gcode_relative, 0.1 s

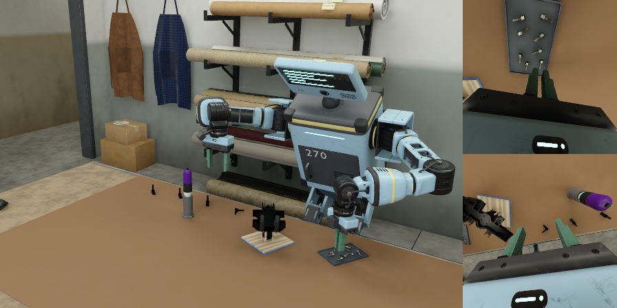R 539 -267 245, 0 0 -100, 0 -100 0, 62. L 527 220 59, 0 0 -100, 59 81 0, 9. Base. Camera 1859 638 822, -80 -51 -31, -54 84 2

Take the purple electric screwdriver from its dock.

T1 G91 G1 X0.4 Y-22.5 Z0.2 A-0.1 B-0.1 C-3.1 S61.7
T2 G91 G1 X0.0 Y0.0 Z0.0 A0.0 B0.0 C0.0 S9.3
